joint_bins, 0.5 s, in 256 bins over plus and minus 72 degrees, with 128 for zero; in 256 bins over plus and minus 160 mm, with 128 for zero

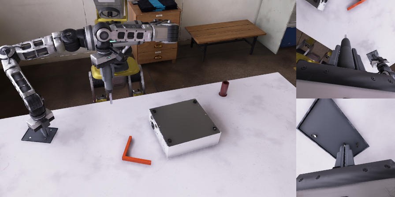R joints 62 84 -84 109 -100 70 167, 344 -412 775, -1 1 -100, -63 77 1, 2. L joints 113 0 -82 82 -69 100 111, 362 -80 1072, 1 0 -100, 42 -91 0, 30. Torso joints 355. Base. Camera 1271 -139 1710, -74 19 -65, 25 97 0

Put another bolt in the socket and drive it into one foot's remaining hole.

128 128 132 129 144 126 77 0 128 128 128 128 128 128 128 0 128 128 128 128
